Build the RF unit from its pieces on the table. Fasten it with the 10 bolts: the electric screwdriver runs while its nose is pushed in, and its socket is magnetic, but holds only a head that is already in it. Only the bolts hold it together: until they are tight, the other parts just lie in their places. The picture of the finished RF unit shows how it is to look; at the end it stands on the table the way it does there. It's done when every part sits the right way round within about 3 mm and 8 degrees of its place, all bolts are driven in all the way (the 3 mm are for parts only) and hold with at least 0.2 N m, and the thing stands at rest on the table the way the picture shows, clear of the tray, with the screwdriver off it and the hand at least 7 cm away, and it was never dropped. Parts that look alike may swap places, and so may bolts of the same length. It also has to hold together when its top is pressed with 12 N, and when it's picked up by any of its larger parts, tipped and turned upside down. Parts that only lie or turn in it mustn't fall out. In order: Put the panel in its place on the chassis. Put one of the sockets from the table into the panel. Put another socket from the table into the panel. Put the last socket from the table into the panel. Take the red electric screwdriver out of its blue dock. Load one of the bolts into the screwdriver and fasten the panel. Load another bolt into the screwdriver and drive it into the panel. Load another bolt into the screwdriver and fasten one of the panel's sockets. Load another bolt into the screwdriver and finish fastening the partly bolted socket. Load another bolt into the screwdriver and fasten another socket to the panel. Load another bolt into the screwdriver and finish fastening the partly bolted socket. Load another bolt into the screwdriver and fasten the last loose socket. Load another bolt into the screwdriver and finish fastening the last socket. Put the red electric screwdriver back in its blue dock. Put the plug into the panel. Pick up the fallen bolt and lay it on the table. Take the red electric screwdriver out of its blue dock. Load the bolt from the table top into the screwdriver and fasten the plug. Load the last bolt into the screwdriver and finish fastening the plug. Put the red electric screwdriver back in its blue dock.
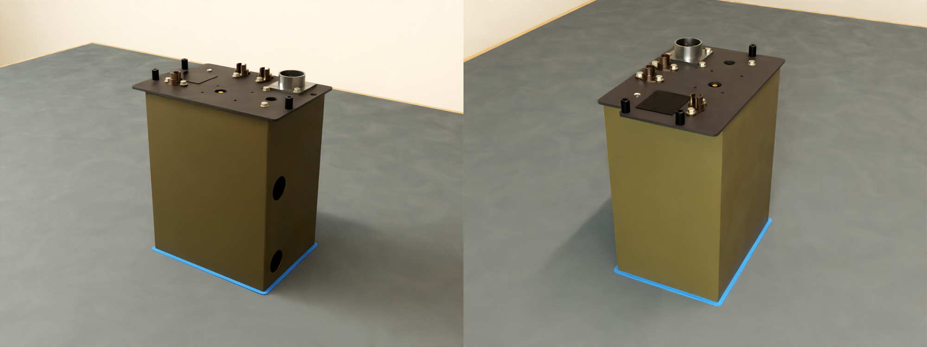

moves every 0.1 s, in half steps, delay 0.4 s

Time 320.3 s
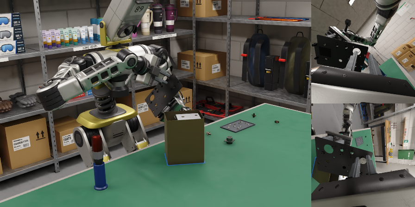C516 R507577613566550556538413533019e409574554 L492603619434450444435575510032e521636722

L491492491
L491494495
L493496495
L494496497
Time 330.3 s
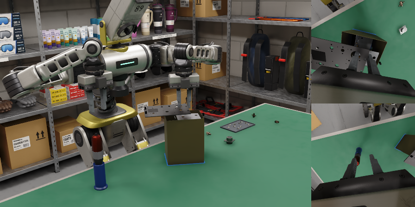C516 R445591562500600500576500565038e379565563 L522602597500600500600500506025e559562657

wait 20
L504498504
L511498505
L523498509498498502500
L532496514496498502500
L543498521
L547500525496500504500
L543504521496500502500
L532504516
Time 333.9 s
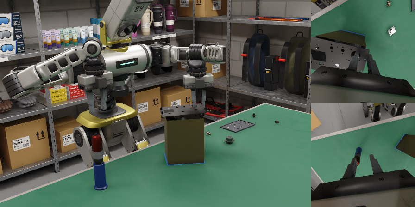C516 R445591562500600500576500565038e379565563 L538606604504600497600497507025e566565670

L492502501
L494502503
L494502503
L494502505500502504500
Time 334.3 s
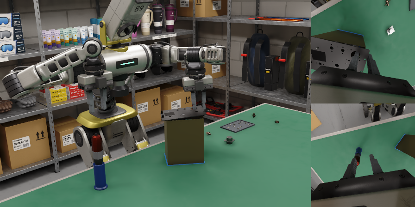C516 R445591562500600500576500565038e379565563 L538607604507600498600494507025e566565669

L496502502
L498502500
L500502498
L500502496500502504500
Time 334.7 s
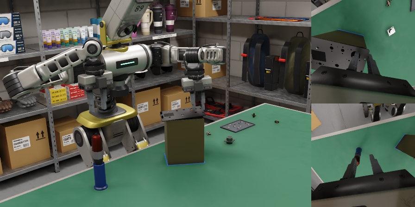C516 R445590562500600500576500565038e379565563 L537608604507600497599493508025e566565670

L500500496
L500500496
L502502496
L502502498
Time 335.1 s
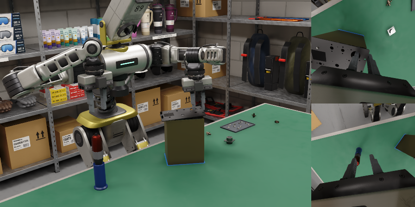C516 R444590563500600500576500565038e379565563 L537608604506600497600494508025e566566670

L502502500
L502502502500500502500
L502502504
L504504504
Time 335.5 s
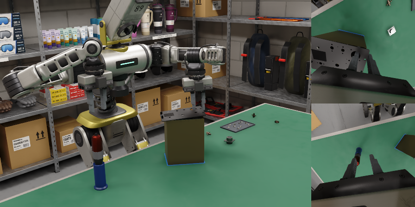C516 R444590563500600500576500565038e379565563 L537608604505600497600495507025e566566670

hold
L504502500
hold
L504498498
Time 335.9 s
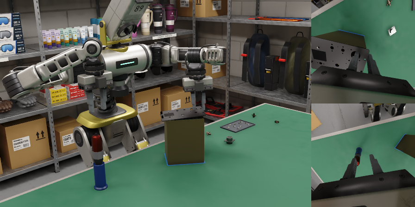C516 R444591562500600500576500565038e379565563 L537608604504600497600496507025e566566670

hold
L504498498
L506498497
hold
L506498499
L506498501
L508498501500498500500
hold
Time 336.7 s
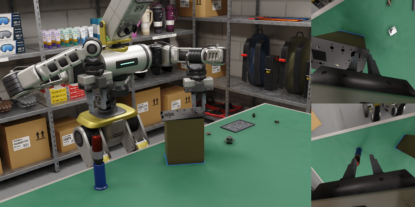C516 R444590562500600500576500565038e379565563 L538609604503600497600497506025e566566670

L506500501
L506500499
L504500500
L502500500498496500500
L500500500
L500500500500498500500
L500498500
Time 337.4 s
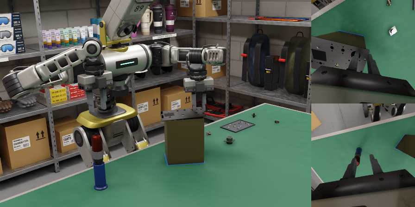C516 R444590562500600500576500565038e379565563 L538609604503600498600498505025e566566671

hold
L500498500
hold
hold
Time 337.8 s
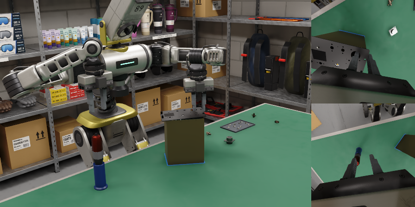C516 R445591562500600500576500565038e379565563 L538609604502600497600498507025e566567671

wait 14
L500500500500500502500
L500502500498500504500
L500502500499500506500
L498502500499500506500
L498504500499498506500
L498504500499498508500
L498504500
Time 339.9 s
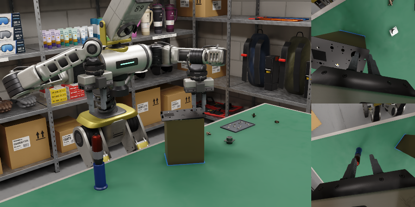C516 R444591562500600500576500565038e379565563 L538610604501600497600499507025e566567671

L500504500500500504500
L500502498
L500502498
hold
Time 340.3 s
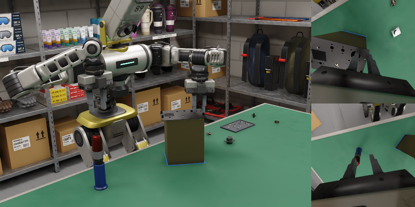C516 R444591562500600500576500565038e379565563 L537611604497600497600503507025e567568672

L500502500
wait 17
L500504500500500500515
L500502500500500500506
L500498500
hold
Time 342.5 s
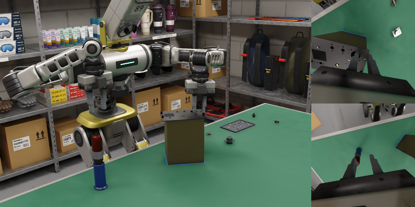C516 R444590562500600500576500565038e379565563 L537611604496600497600504507025e567569672

hold
hold
hold
hold
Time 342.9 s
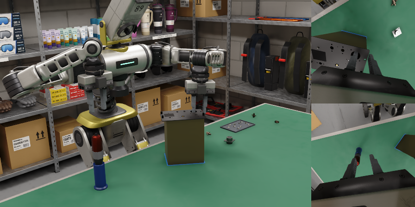C516 R444590562500600500576500565038e379565563 L537611604496600497600504507031e567569672

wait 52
L500498500
L498496500
L498490500
L500484498
L504478500500498500504
L509476507500492502500
L518476516500482502500
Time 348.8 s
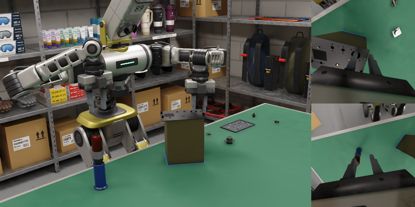C516 R444590562500600500576500565038e379565563 L537610604496600497600504507031e567569672

L529482523502468500500
L542492531502454500500
L555504542504440502500
L566516553504428502500
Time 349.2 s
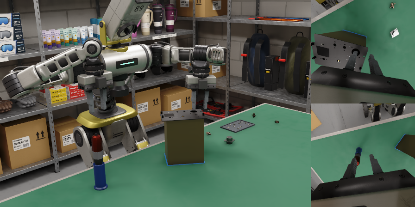C516 R444591562500600500576500565038e379565563 L539606605495600497599505512035e567567672

L575522558504422502500
L577524562504418502504
L578524564504416502500e509502576
L576522564504418500500
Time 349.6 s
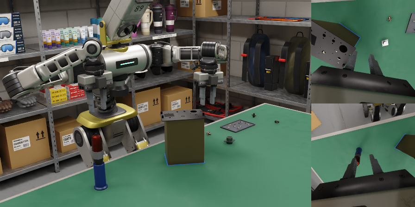C516 R444590562500600500576500565038e379565563 L549605613496600497588505548035e570566680

L572522564504418500500
L572526562502418500500
L573524558502418500500
L573522558504418500500
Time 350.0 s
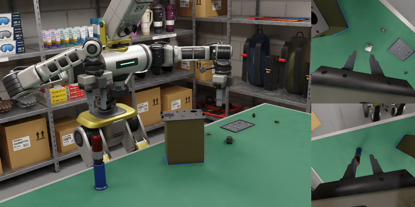C516 R444591562500600500576500565038e379565563 L565610626496600498544504590039e572568697

L572522562504416500500
L572524566502416500504
L574524566502418500500
L576526562502418500497
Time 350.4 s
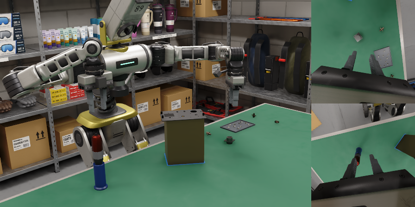C516 R444590562500600500576500565038e379565563 L581615640498600498484502599039e572569710

L573530560502418500500
L574528562502418500500
L576524564502418500500e495496513
L577524562502418498500
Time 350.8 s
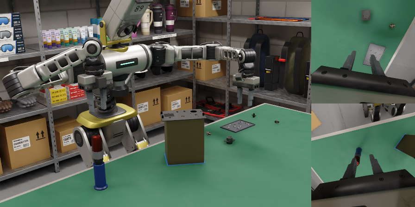C516 R444590562500600500576500565038e379565563 L595620652498600499435500576043e570570720

L577530562502418498500
L575532560502420500500
L573526556502422498500
L564522549502428498500
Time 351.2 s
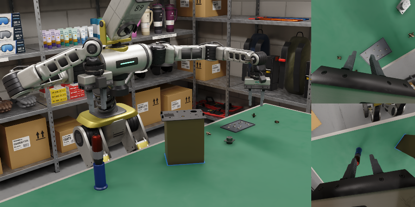C516 R445590562500600500576500565038e378564563 L611625666498600499403499523040e569571724

L553518542502440498500
L540514534500454498500
L529510523500470498500
L518504514500482500500
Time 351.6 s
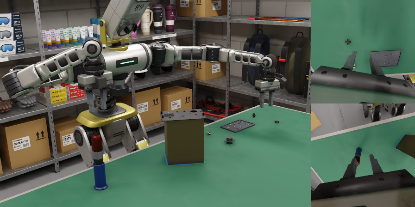C516 R444591562500600500576500565038e378564563 L627632679499600500407499463040e569572721

hold
L502500500
hold
hold
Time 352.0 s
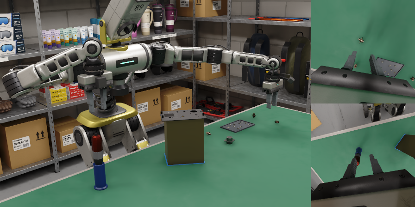C516 R444590562500600500576500565038e378564563 L636635687500600500426500433040e571574715

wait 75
L500500500500504498494
L500502500500512498500
L502504500498526498493
L502506498498540498500
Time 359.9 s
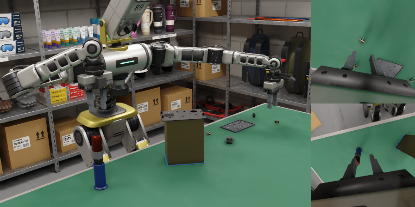C516 R444590562500600500576500565038e378564563 L637635687500600500428500430040e571574714

L502510498496554496493
L502514496495570493500
L504516496495580491495
L504516496495584491500
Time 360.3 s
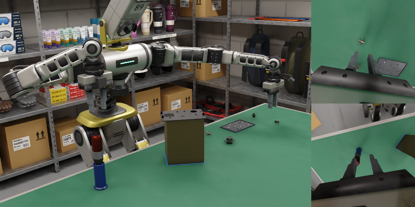C516 R444590562500600500576500565038e378564563 L638635687501600499422500438028e571574715

L504516496497586490500
L506514495497588488500
L506516495496586486500
L506518495498582486500
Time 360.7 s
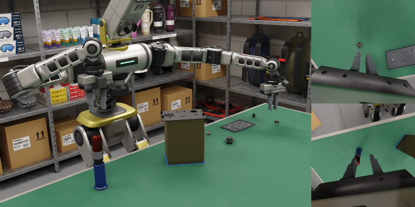C516 R444590562500600500576500565038e378564563 L638639686505600494401504490016e570575717

L503518494500574486500
L503520494499562488500
L504520496499546492500
L502518498501530494500
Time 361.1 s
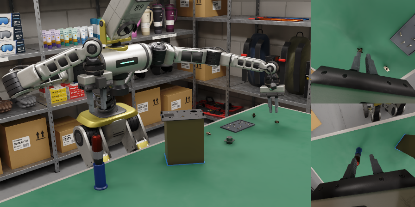C516 R444590562500600500576500565038e378564563 L639642685508599488415513551016e569577719

L502514498500516496500
L500508500500506498500
L500506500500502500500
hold
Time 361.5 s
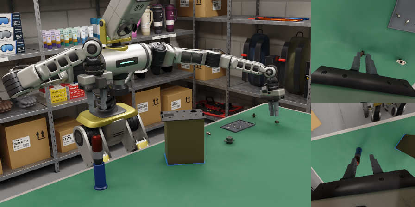C516 R444590562500600500576500565038e378564563 L640646684510598484444518581016e569579719

hold
hold
hold
hold
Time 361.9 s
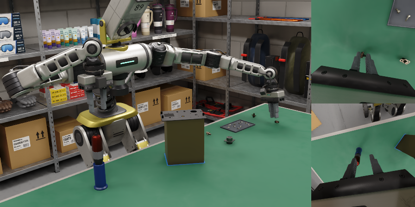C516 R444590562500600500576500565038e378564563 L640648684510598484449519584016e569579719

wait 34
L502506500
L502512498
L500518496500502500500
L500522496
L502520496
L502516498
L502512498
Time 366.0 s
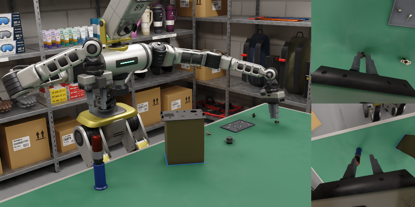C516 R444590562500600500576500565038e378564563 L641649684510598484448519584016e569580718

L502508500
hold
L500500500
L500500500500500500484
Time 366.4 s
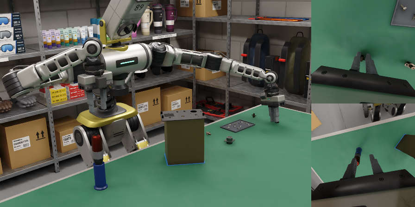C516 R444590562500600500576500565038e378564563 L641653683510598484449519584016e569582716

hold
hold
hold
hold
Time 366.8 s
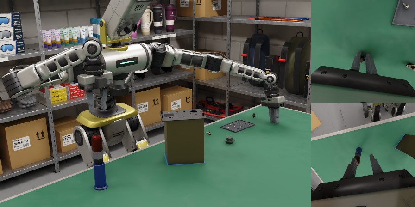C516 R444590562500600500576500565038e378564563 L641654683510598483449519584016e569583715

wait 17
L500496500
L500492500
L498482498500500502500
L492474497
L483464490501502506500
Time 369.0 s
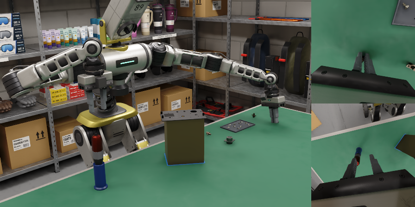C516 R444590562500600500576500565038e378564563 L641654683510598484449519584008e569583715

L471456479499506510500
L456450469498508514500
L443448462498510516500
L433450457498512520500
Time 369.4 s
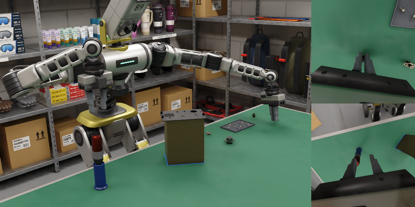C516 R445591562500600500576500565038e378564563 L640651682509598484449519584008e569581717

L426450450497512525500
L421452447497512527500e504484500
Re498500502 L417452445495514527500
L413454445495514527500
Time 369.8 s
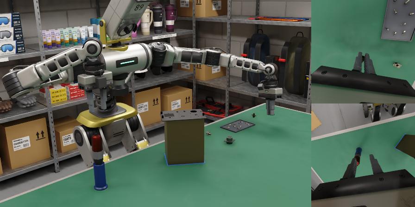C516 R444591562500600500576500565038e378564563 L633642678501598483452516586008e569577721

L409458446495514525500
L411462446495514525500
L415464443493514527500
L417464443493514529500
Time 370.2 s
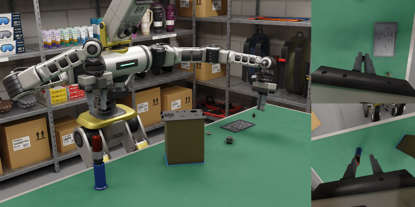C516 R445591562499600500576501565038e379565563 L615630665480596481459509591008e570574721

L417466447493514527500
L418466449493512527500
L418466449493512527500
L417464447491512527500
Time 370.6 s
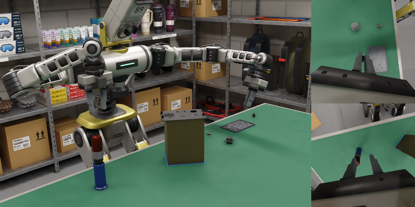C516 R444590562500600500576500565038e378564563 L596622654461590480467506594008e570573719

L415462445491512525500
L415464445491512525500
L415468445489512527500
L415470445489512527500e500510462
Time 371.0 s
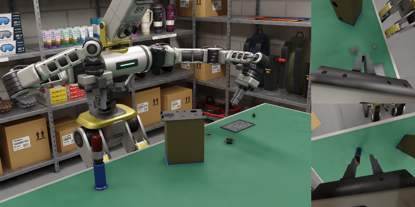C516 R444590562500600500576500565038e378564563 L578614642442579481475505597008e571575714

Re498502500 L417468445489510527500
L417470445489510527500e497516456
Re500506500 L417478443489510527500
L419482443489510527500e492520449
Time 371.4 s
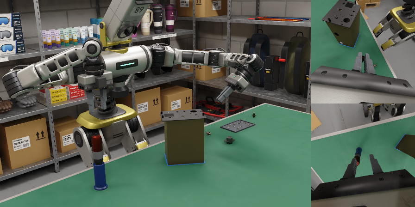C516 R444590562500600500576500565038e378564563 L562607632428567482482507598008e572577707

Re502508498 L421488445489508527500
L430488450489506523500
L441500460492506519500
L456502471494504515500
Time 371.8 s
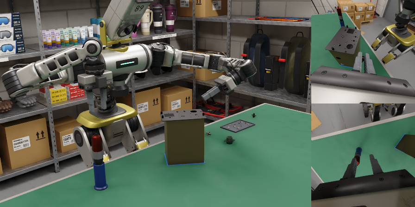C516 R445590562500600500576500565038e378563563 L542600618414548484489513599008e571581697

L470506481495502511500
L485506492
L496506498
L500506500
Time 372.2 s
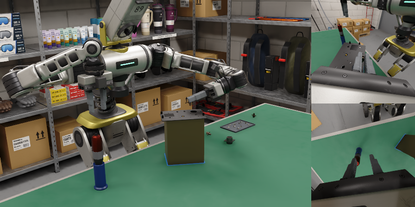C516 R444591562500600500576500565038e378564563 L526599608406531487492518598008e569587687

hold
hold
hold
hold
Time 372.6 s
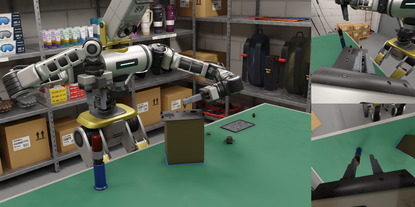C516 R444590562500600500576500565038e378564563 L522600605404526487492520598008e567590684

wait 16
L500502500
L498506500
L498510500
L498512500
L500510500
L500508502
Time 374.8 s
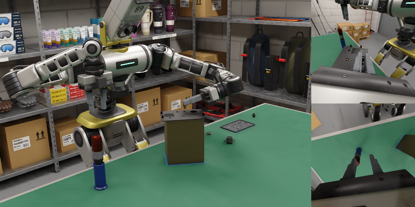C516 R444590562500600500576500565038e378564563 L522601605404526487492520598008e567590684

L500506502
L500504500
L500504500
hold
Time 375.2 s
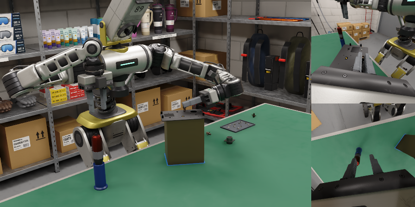C516 R444590562500600500576500565038e378564563 L522603605404526487492519598008e567591684

L498502502
L498504504
hold
L500504504502502500500
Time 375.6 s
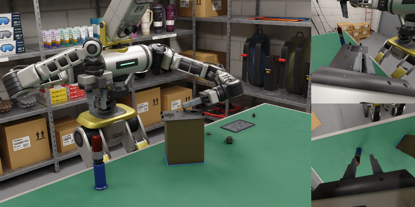C516 R444590562500600500576500565038e378564563 L522604605404526487492520598008e567591685

hold
L500500502
L498500504
L498502504
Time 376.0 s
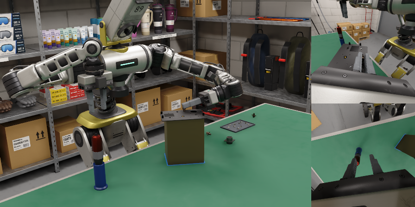C516 R444590562500600500576500565038e378564563 L521604606404526487492520598008e567592685

L500502502506500501500
L500502500514500500500
L500502498518500500500
L500502496520500502500
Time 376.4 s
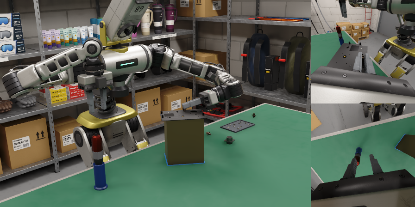C516 R444591562500600500576500565038e378564563 L522604606404526488493519598008e567592685

L502500496518502502500
L501500494514500500500e498488484
L502500496508500501500
hold
